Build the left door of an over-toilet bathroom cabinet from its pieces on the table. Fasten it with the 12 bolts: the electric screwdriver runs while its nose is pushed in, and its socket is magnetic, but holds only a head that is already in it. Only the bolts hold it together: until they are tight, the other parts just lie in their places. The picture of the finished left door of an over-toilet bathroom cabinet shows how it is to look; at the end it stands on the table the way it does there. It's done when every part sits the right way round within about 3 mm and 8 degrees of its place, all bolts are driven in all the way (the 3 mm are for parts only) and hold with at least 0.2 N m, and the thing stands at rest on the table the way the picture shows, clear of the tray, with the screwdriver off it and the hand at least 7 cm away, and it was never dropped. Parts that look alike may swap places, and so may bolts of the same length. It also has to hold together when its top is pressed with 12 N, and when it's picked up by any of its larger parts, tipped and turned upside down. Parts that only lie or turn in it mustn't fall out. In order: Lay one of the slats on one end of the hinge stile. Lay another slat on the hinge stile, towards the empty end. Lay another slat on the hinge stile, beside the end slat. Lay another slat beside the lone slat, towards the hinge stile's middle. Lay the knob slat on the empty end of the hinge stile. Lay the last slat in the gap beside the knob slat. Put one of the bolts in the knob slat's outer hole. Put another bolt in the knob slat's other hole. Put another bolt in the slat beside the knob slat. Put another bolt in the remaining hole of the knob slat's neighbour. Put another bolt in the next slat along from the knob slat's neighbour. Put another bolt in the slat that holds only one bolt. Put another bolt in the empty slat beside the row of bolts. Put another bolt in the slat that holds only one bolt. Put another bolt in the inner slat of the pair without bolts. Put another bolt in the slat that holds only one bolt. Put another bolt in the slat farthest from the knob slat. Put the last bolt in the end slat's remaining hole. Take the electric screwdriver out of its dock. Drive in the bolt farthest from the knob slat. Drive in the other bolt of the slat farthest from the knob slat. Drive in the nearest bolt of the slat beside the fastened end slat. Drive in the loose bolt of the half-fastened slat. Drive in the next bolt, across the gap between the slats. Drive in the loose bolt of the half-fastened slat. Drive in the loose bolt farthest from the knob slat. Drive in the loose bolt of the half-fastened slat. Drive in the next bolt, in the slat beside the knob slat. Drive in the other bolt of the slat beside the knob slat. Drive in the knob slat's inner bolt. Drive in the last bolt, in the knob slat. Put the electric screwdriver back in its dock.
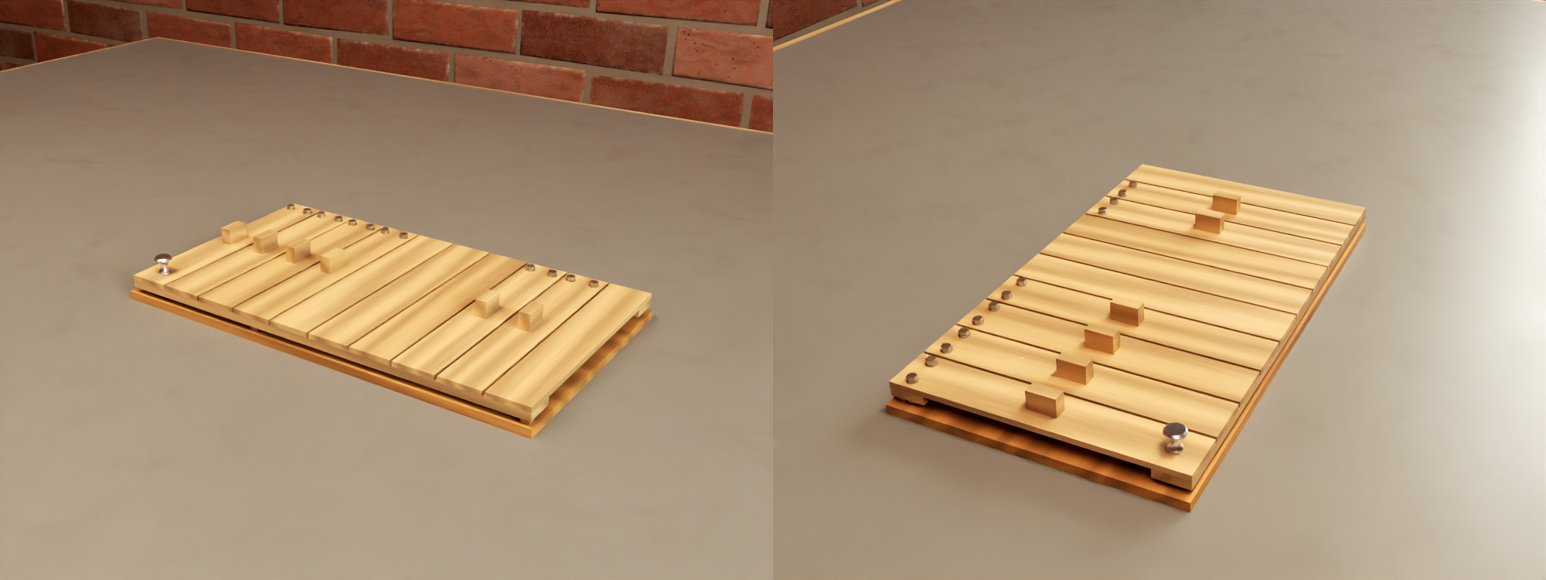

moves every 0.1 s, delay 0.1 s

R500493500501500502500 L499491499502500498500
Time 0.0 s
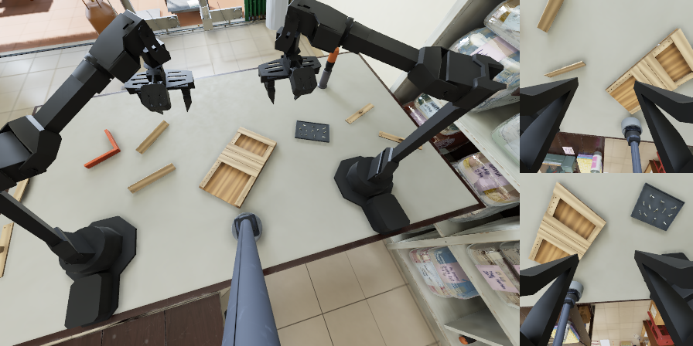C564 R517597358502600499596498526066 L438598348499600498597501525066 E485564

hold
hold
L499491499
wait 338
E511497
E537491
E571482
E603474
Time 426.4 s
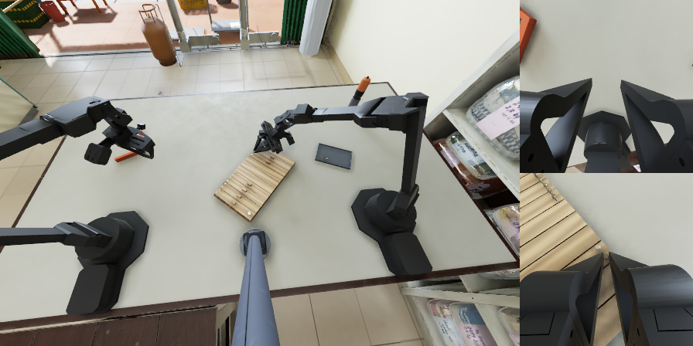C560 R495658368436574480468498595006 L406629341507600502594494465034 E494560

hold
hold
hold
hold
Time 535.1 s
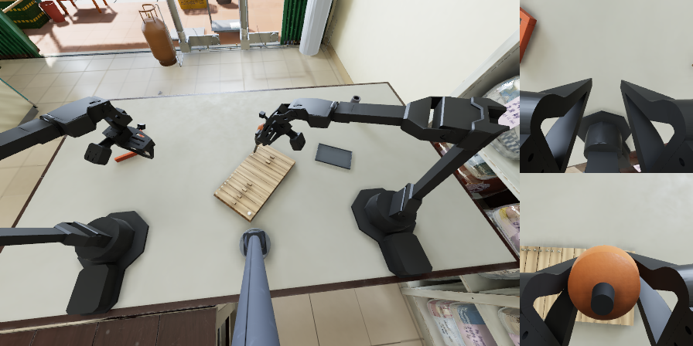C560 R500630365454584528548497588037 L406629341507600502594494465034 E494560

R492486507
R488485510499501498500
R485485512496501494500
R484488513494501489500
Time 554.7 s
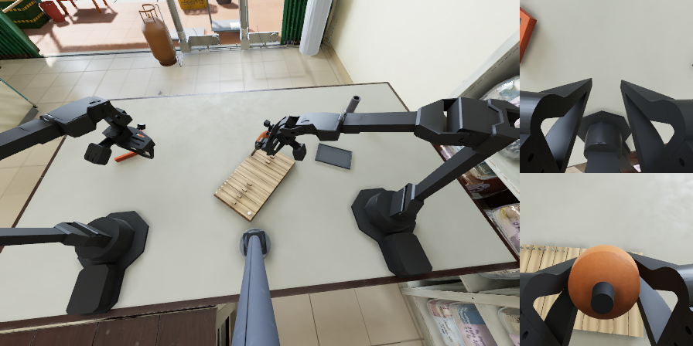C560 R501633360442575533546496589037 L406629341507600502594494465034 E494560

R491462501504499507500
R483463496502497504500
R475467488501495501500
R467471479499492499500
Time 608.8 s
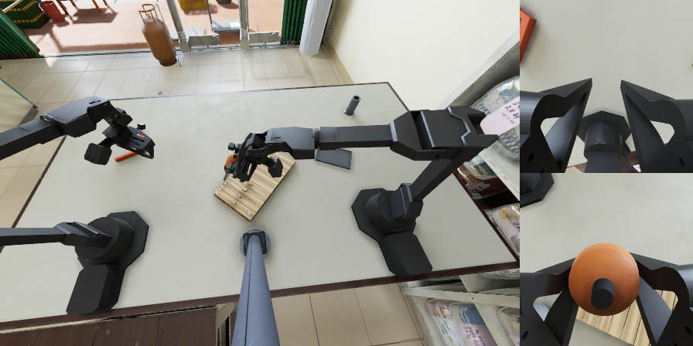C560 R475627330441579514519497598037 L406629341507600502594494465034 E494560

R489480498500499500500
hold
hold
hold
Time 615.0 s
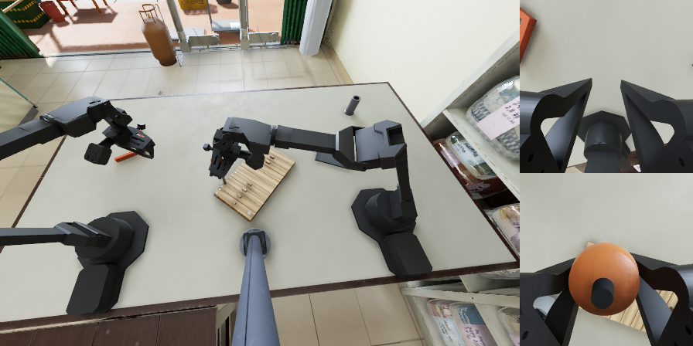C560 R466631331469595507518498598037 L406629341507600502594494465034 E494560

hold
hold
hold
hold
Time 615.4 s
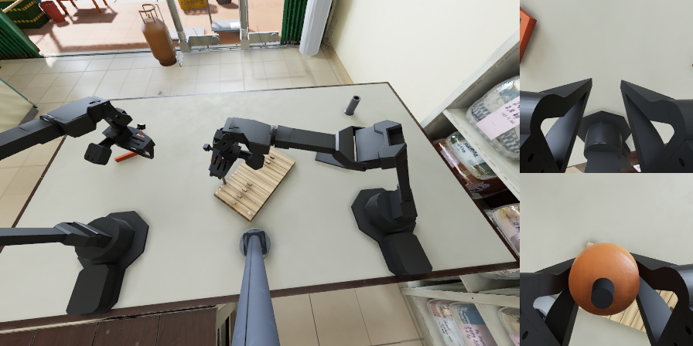C560 R466632331469595507518498598037 L406629341507600502594494465034 E494560

hold
hold
hold
hold
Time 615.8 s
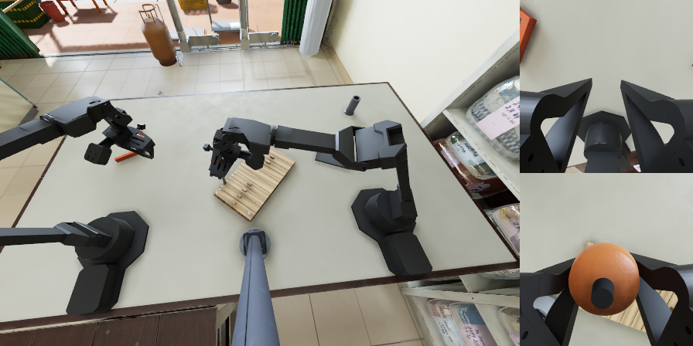C560 R466632331469595507518498598037 L406629341507600502594494465034 E494560

hold
hold
hold
hold
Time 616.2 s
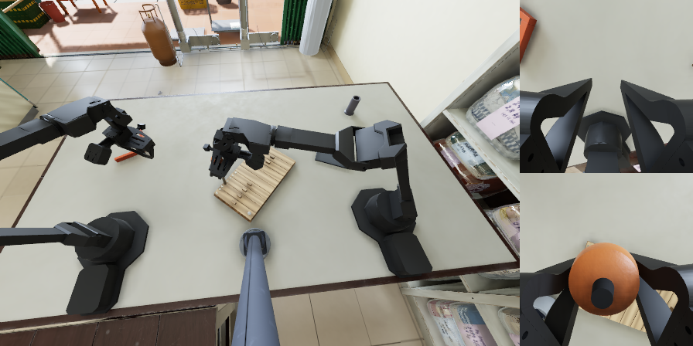C560 R466632331469595507517498598037 L406629341507600502594494465034 E494560

hold
hold
hold
hold
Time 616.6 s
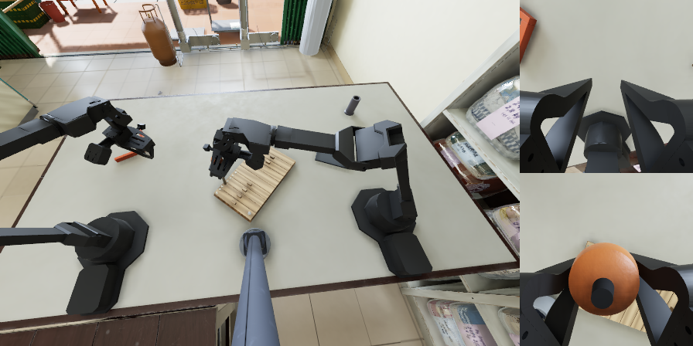C560 R466632331469595507517498598037 L406629341507600502594494465034 E494560

hold
hold
hold
hold
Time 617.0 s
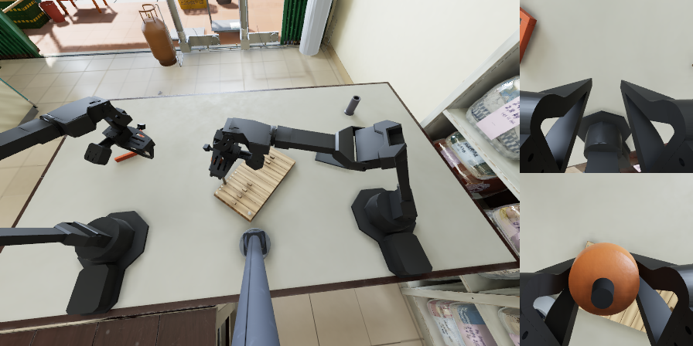C560 R466632331469595507517498598037 L406629341507600502594494465034 E494560

hold
hold
hold
hold
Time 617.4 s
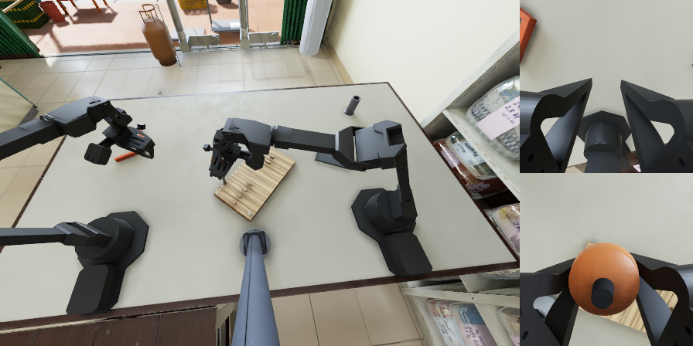C560 R466632331469595507517498598037 L406629341507600502594494465034 E494560

hold
hold
hold
hold
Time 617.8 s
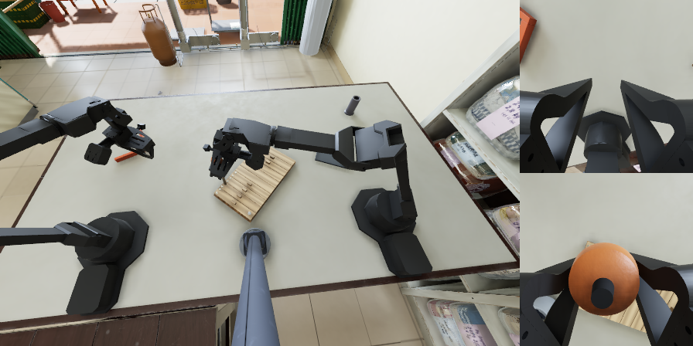C560 R466632331469595507517498598037 L406629341507600502594494465034 E494560

hold
hold
hold
hold
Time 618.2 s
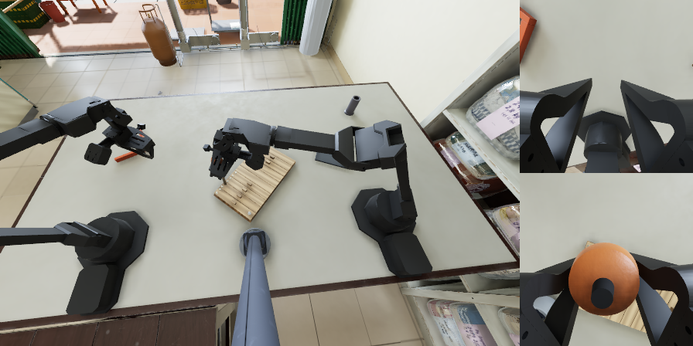C560 R466632331469595507517498598037 L406629341507600502594494465034 E494560

hold
hold
hold
hold
hold
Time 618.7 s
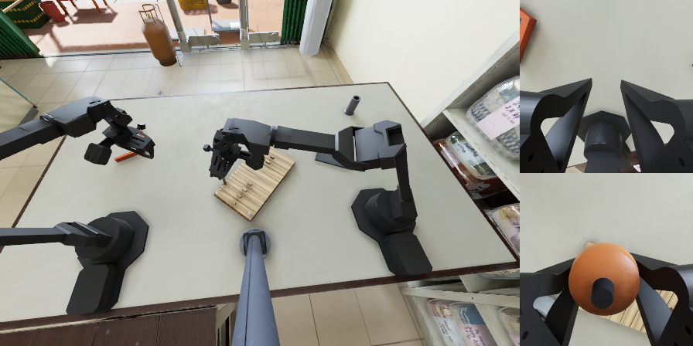C560 R466632331469595507517498599037 L406629341507600502594494465034 E494560

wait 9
R505499501500501501500
R507484498502501509500
R510474496503501517500
R512474495504501521500
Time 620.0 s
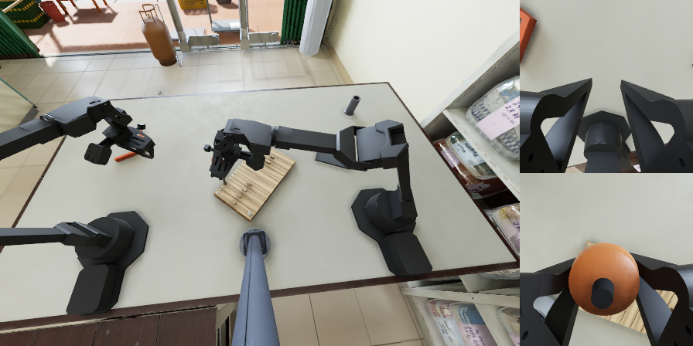C560 R467632331467594508517498599037 L406629341507600502594494465034 E494560

R514477495505500523500
R515478495505500525500
R516480494505499527500
R516481494505500528500
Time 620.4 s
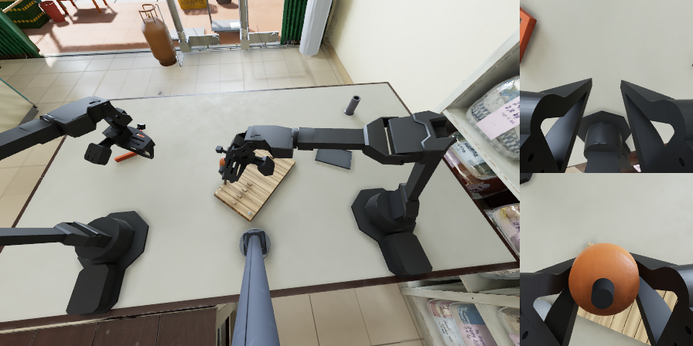C560 R472632330451586511518497598037 L406629341507600502594494465034 E494560

R514480494505500526500
R509477495504500520500
R502471497503499515500
R495461499
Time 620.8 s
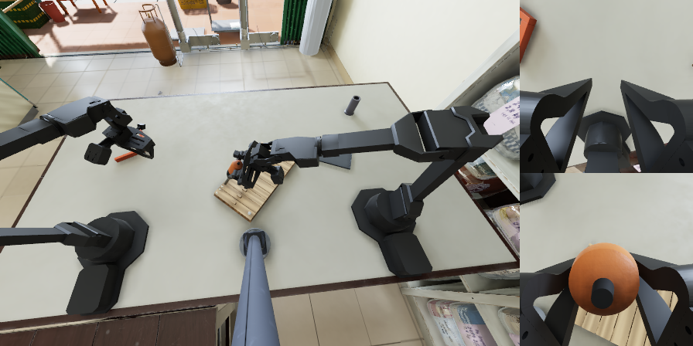C560 R477633328434574515519497598037 L406629341507600502594494465034 E494560

R487457499501499505500
R479460497500498496500
R473464495499497491500
R474475492498497489500
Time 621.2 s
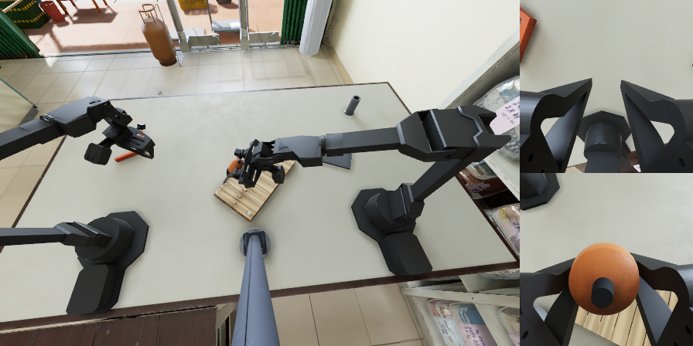C560 R476628328433573515518497598037 L406629341507600502594494465034 E494560

R479480491498497491500
R484480493499498496500
hold
R491480498501499502500
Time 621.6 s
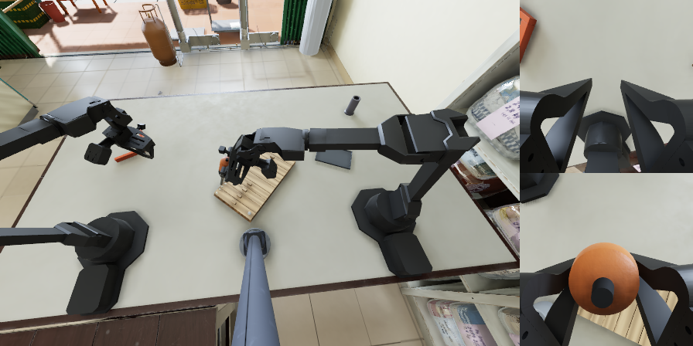C560 R471627326445583511516497599037 L406629341507600502594494465034 E494560

hold
hold
hold
hold
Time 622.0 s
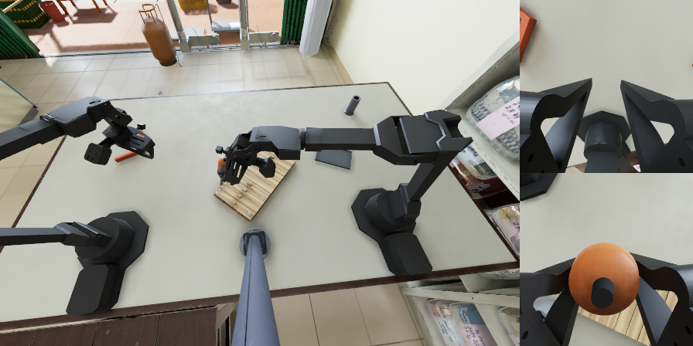C560 R470626326447584511515497599037 L406629341507600502594494465034 E494560

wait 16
R497481498
R499482497500500506500
R500490497500500505500
R499498497500500503500
R497496498
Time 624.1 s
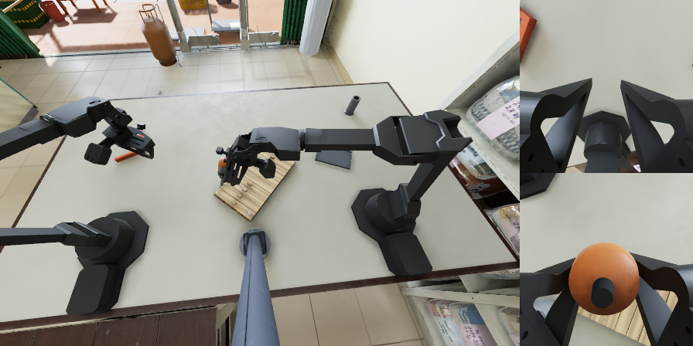C560 R471628326447584511515497599037 L406629341507600502594494465034 E494560

hold
R493489499500500505500
R491483499
R489482500501500504500
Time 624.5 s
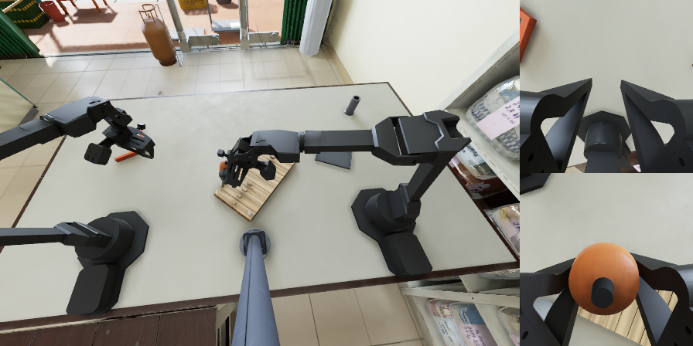C560 R471630326447584511515497599037 L406629341507600502594494465034 E494560

R488482500501499502500
R486483503500500497500
R484483506499500492500
R482487507498500488500
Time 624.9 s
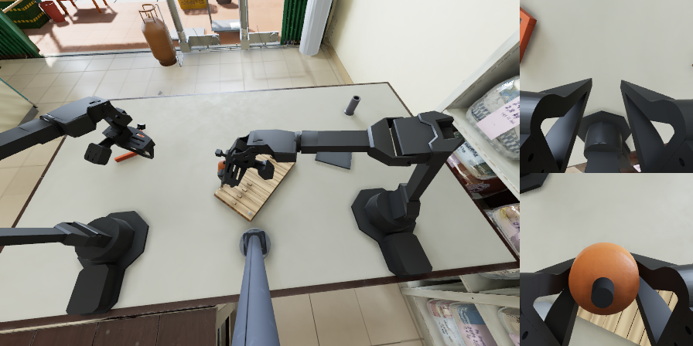C560 R469630326449586510515497599037 L406629341507600502594494465034 E494560

R483491507497500486500
R487496506497501488500
R491500505498501491500
R495502504499500495500
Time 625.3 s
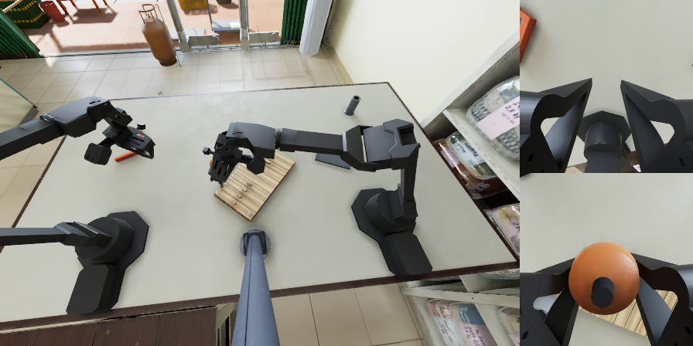C560 R465630327464593507515498599037 L406629341507600502594494465034 E494560

R498503504500500497500
R501506503500500498500
R503509503500500497500
R504510503
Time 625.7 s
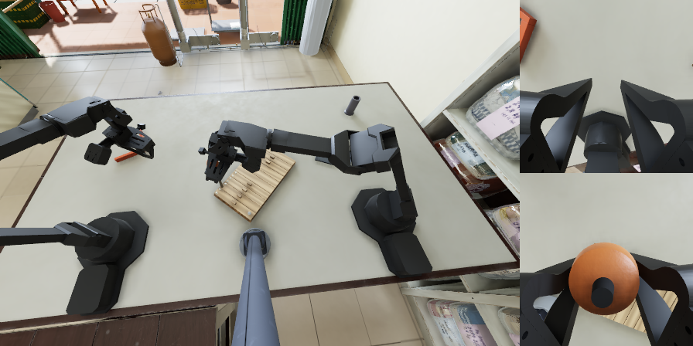C560 R464631327469595507515498599037 L406629341507600502594494465034 E494560

hold
hold
hold
hold
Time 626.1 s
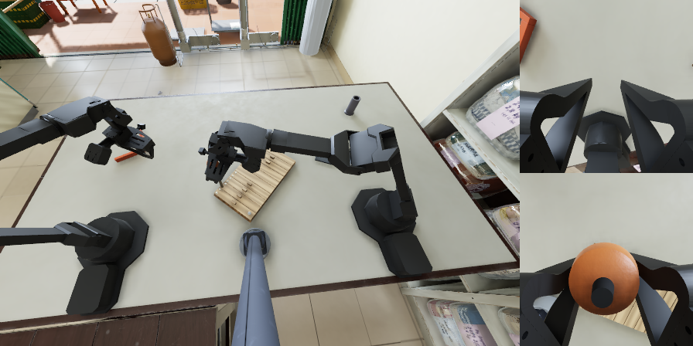C560 R464631327469595507515498599037 L406629341507600502594494465034 E494560

hold
hold
hold
hold
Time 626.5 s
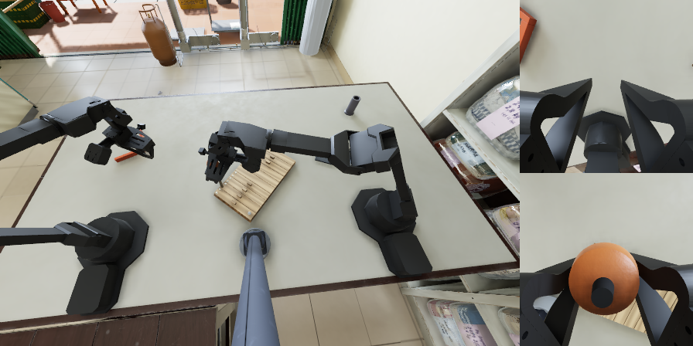C560 R464631327469595507515498599037 L406629341507600502594494465034 E494560

hold
hold
hold
hold
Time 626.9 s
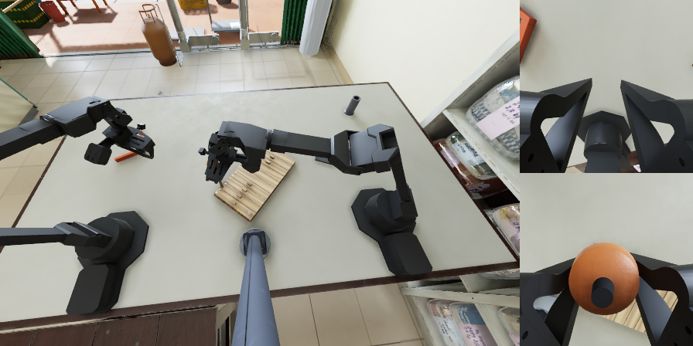C560 R464632327469595507515498599037 L406629341507600502594494465034 E494560

hold
hold
hold
hold
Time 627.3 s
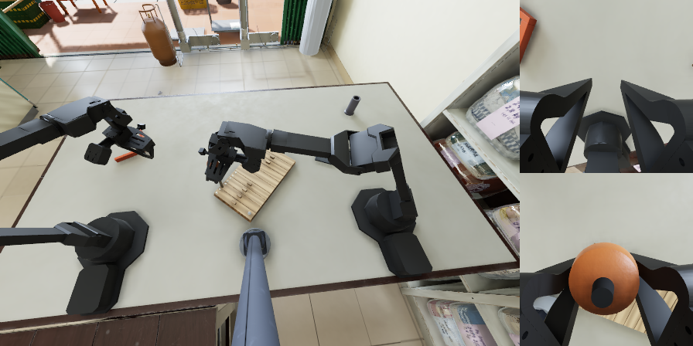C560 R464632327469595507515498599037 L406629341507600502594494465034 E494560

hold
hold
hold
hold
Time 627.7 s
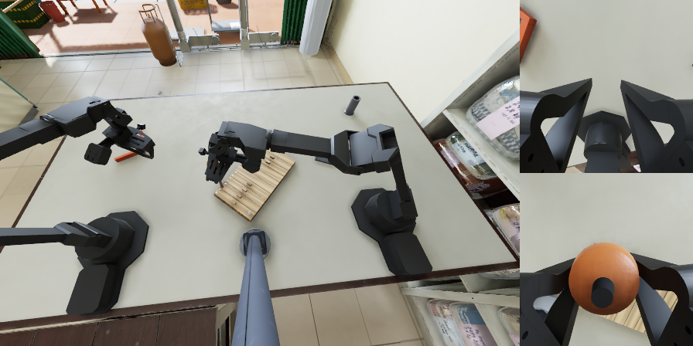C560 R464632327469595507515498599037 L406629341507600502594494465034 E494560

hold
hold
hold
hold
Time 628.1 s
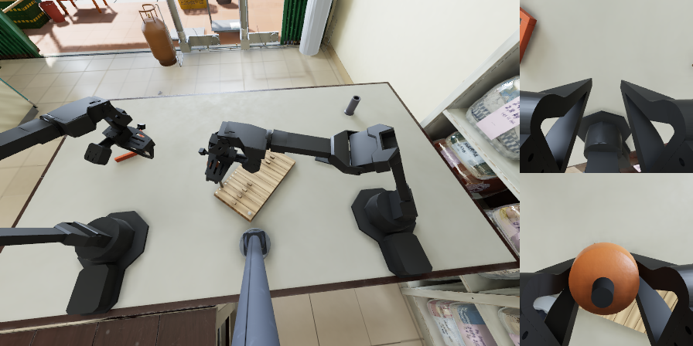C560 R464632327469595507515498599037 L406629341507600502594494465034 E494560

hold
hold
hold
hold
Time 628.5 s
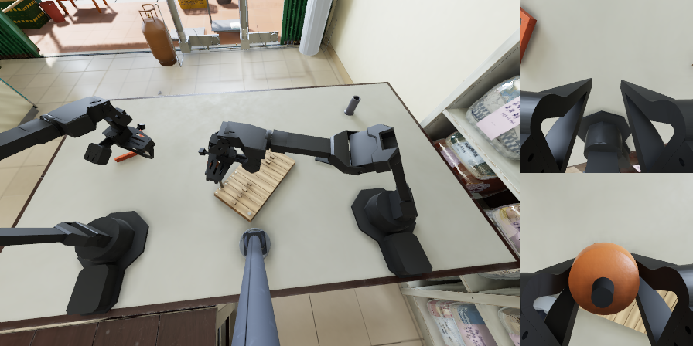C560 R464632327469595507515498599037 L406629341507600502594494465034 E494560

hold
hold
hold
hold
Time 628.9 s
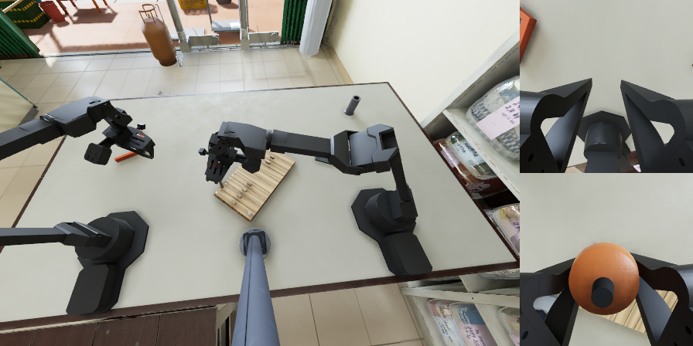C560 R464632327469595507515498599037 L406629341507600502594494465034 E494560

hold
hold
hold
hold
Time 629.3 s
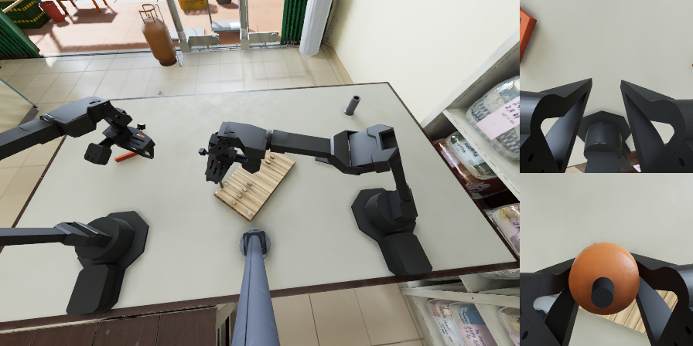C560 R464632327469595507515498599037 L406629341507600502594494465034 E494560

hold
hold
hold
hold
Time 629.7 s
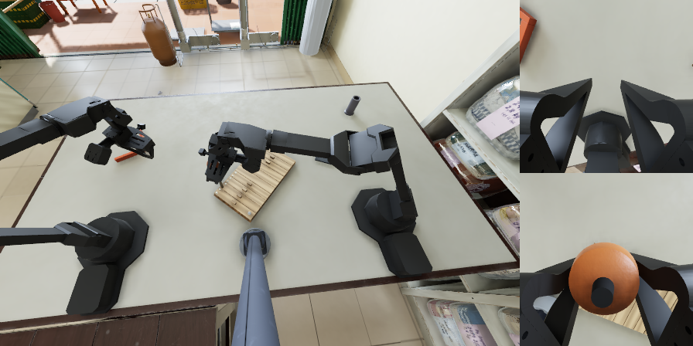C560 R464632327469595507514498599037 L406629341507600502594494465034 E494560

R504506503
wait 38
R504503502500501499500
R506490500501501506500
R509476497502501514500
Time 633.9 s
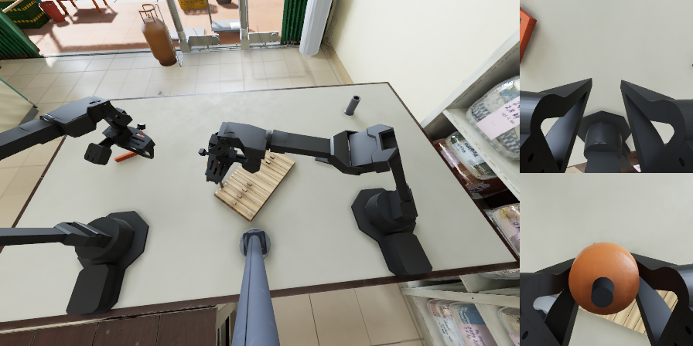C560 R464632327469595507514498599037 L406629341507600502594494465034 E494560

R513473496503501520500
R515475495504500523500
R516477495504500525500
R516478495505500526500
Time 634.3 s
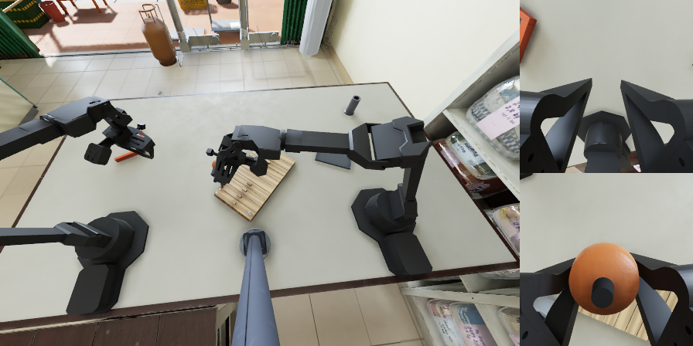C560 R467631327457590509515498599037 L406629341507600502594494465034 E494560

R516480494505500527500
R515480494505500527500
R511478495504499523500
R506473497503499517500
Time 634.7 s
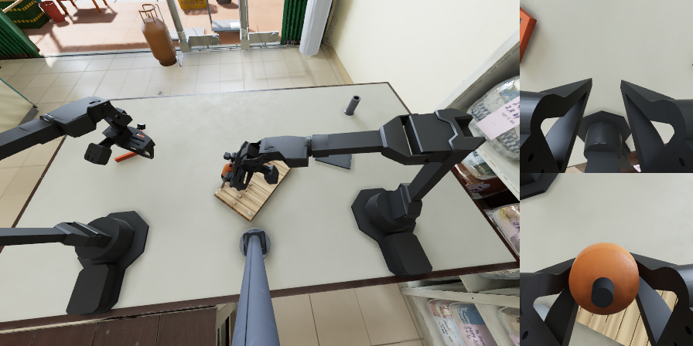C560 R473632325438578513516497599037 L406629341507600502594494465034 E494560

R498464498
R491457499501499508500
R482458498500499500500
R475461496499498493500
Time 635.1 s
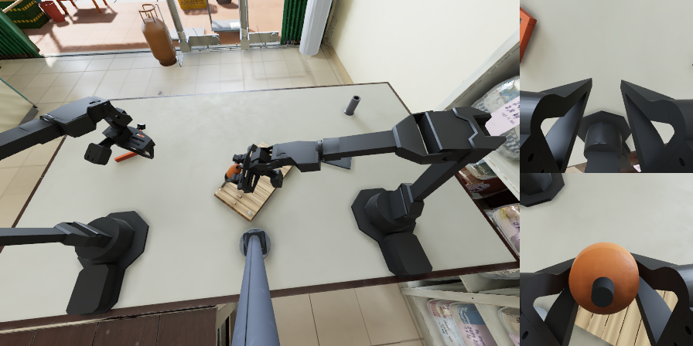C560 R476632325432572513516497599037 L406629341507600502594494465034 E494560

R474469495499498490500
R478479493499497490500
R483480493499498494500
R487479495499498498500
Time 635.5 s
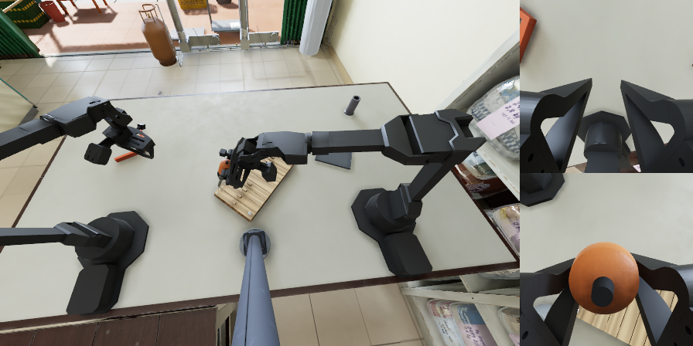C560 R470627324441580511514497599037 L406629341507600502594494465034 E494560

R490480497500499501500
hold
hold
hold
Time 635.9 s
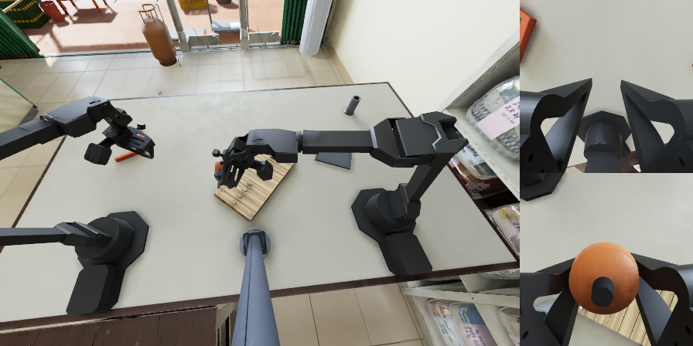C560 R468627323446584510513497599037 L406629341507600502594494465034 E494560

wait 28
R496481498
R499480498501500506500
R501485498501500505500
R500495498500500504500
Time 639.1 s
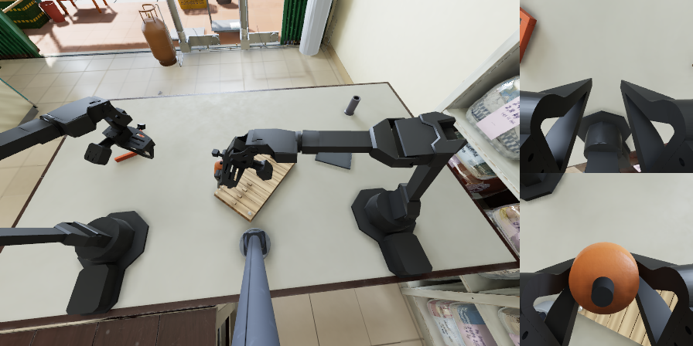C560 R468627323446584510513497599037 L406629341507600502594494465034 E494560

R498496497500500503500
R496493498
R495489498500500504500
R492485498500500505500
